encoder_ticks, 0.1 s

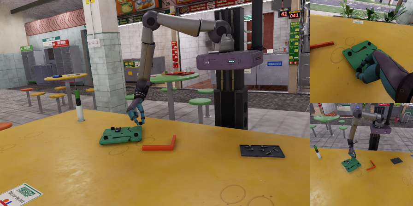R joints 59 76 -10 90 -87 -53 63, 377 -324 52, 16 46 -87, 94 -33 0, 8, tips 15 29 125, 16 60 126, 7 44 67, -10 41 60, -21 41 54. Torso joints 820. Base. Camera 1306 466 421, -79 -58 -22, -57 81 -8
2714,2911,1936,3072,1060,1444,2769,8,15,29,125,16,60,126,7,44,67,-10,41,60,-21,41,54,820,0,0,2048

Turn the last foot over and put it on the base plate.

2748,2935,1954,3041,1097,1431,2845,0,16,37,123,17,52,124,7,44,67,-10,41,59,-20,40,55,820,0,0,2048
